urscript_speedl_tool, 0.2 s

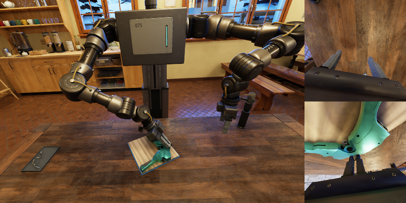R 52 526 492, 61 76 -22, 28 5 96, 8. L 320 430 513, -1 100 0, -29 0 -96, 80. Base. Camera 572, -2 49 87, 100 5 0

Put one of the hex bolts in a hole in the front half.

speedl(in_tool([0.000, 0.000, 0.000, 0.00, 0.00, 0.00]), a=5) # right
rq_move(201) # right
speedl(in_tool([0.000, 0.000, 0.000, 0.00, 0.00, 0.00]), a=5) # left
rq_move(69) # left
set_base([0.000, 0.000, 0.00])
